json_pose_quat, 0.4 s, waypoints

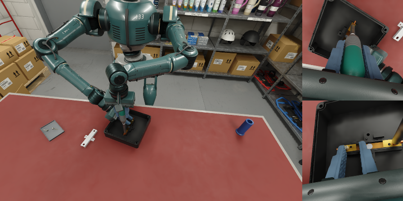R 455 44 61, 10 75 -66, 98 -17 -5, 24. L 524 36 196, 1 0 -100, 0 -100 0, 30. Base. Camera 900 166 677, -70 -2 -71, -7 100 5
{"right": {"position": [0.455, 0.044, 0.061], "rotation": [0.282, -0.704, -0.579, -0.301], "gripper": 0.024}, "left": {"position": [0.524, 0.036, 0.196], "rotation": [0.001, -1.000, -0.001, -0.003], "gripper": 0.030}, "base": [0.000, 0.000, 0.000]}

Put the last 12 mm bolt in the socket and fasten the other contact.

{"right": {"position": [0.454, 0.043, 0.049], "rotation": [0.282, -0.708, -0.579, -0.291], "gripper": 0.025}, "left": {"position": [0.524, 0.036, 0.189], "rotation": [0.001, -1.000, -0.001, 0.002], "gripper": 0.000}}
